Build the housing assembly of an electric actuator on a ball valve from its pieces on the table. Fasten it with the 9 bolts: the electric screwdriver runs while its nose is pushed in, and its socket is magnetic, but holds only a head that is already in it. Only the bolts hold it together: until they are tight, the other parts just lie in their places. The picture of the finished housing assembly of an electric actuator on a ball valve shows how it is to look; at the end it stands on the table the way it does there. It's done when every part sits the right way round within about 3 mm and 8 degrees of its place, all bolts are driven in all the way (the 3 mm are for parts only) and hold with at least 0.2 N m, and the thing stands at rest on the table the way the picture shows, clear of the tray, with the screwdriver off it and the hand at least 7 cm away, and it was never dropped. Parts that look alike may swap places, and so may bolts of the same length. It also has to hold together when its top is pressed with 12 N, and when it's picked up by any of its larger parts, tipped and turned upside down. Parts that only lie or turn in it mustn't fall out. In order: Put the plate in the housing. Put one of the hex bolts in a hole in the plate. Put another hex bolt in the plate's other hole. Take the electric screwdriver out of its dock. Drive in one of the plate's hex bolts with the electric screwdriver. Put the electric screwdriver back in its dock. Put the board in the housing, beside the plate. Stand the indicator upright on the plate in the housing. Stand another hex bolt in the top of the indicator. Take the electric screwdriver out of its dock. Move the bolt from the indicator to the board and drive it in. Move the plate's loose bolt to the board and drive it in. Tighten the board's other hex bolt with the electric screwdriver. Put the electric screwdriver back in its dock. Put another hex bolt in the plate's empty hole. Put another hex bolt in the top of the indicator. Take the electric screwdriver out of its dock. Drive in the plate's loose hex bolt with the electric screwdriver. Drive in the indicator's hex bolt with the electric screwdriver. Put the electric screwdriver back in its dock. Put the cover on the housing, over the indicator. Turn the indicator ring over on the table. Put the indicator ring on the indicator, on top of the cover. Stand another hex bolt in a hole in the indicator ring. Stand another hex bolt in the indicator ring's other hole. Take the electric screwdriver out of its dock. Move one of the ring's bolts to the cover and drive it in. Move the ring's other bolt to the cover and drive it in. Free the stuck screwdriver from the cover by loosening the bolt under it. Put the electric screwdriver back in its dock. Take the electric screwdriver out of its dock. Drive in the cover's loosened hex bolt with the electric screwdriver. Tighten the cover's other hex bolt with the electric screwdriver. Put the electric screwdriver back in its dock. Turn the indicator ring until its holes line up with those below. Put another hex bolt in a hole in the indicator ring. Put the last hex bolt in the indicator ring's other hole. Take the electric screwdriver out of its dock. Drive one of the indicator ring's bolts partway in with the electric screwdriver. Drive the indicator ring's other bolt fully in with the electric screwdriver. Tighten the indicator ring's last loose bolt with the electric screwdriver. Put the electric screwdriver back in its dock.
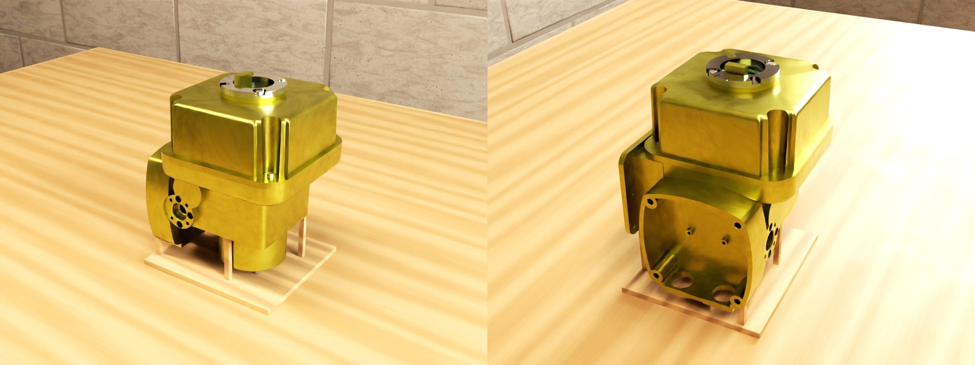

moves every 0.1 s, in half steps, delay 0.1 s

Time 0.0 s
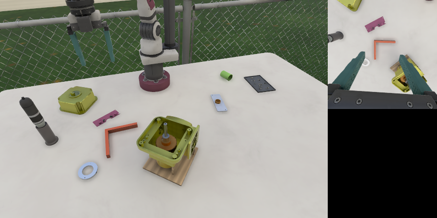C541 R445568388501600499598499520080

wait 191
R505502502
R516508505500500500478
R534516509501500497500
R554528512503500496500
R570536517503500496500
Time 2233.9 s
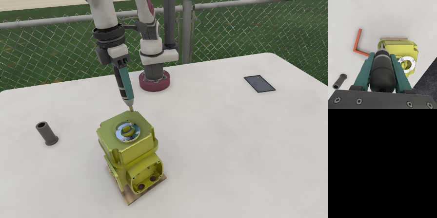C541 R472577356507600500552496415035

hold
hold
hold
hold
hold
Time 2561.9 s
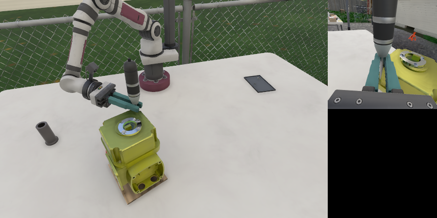C541 R479589356592515464464498407010

R505500504505480497500
R504500503505486497500
R504500503504494498500
hold
hold
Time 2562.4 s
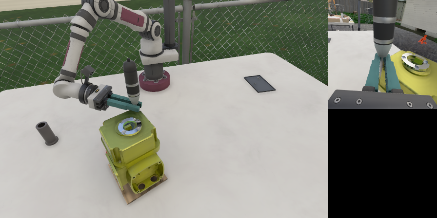C541 R479589356595515473473498404010

hold
hold
hold
hold
hold
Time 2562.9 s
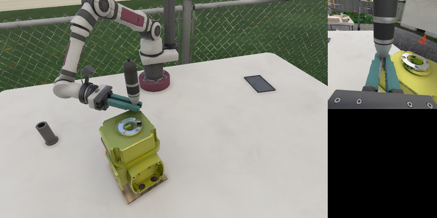C541 R479589356595515473473498404010

R504500503506498499514
R504500503506498499507
hold
R500500500502500499500
hold
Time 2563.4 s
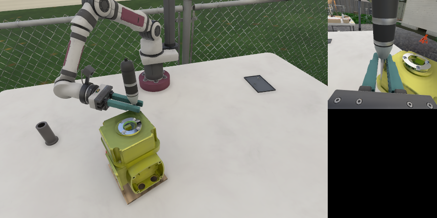C541 R480589356595515474474500403017

R499500498502508499500
R499500498502522499500
R498500496500532500500
R497500495498534501500
R497500495500534500500
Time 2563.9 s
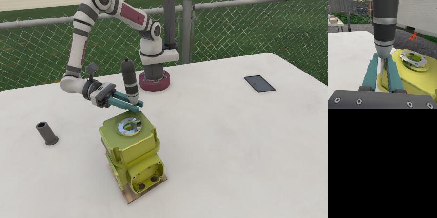C541 R479589356588515456455500411017

R497500495500534500500
R497500495500536500500
R495500496500534500500
R495502496500534500500
R495502496500534500500
